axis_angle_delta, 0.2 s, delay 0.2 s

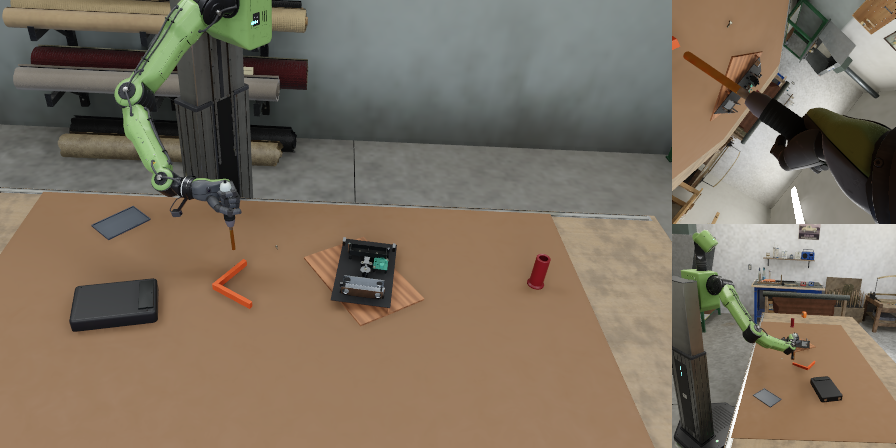R 487 -493 990, 95 -31 3, 31 95 -1, 0, tips 35 64 103, 20 38 67, 5 37 66, -10 35 60. Base. Camera 1465 -1413 1953, -46 65 -60, 79 60 4

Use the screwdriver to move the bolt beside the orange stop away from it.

position: 0.3 -0.4 -2.4; rotation: 0.18 -0.07 -0.98 4.5; thumb: 0.0 0.1 0.0; index: 0.1 0.6 -1.0; middle: 0.0 1.1 -0.5; ring: -0.1 0.7 -0.7
base: 0.0 0.0 0.0
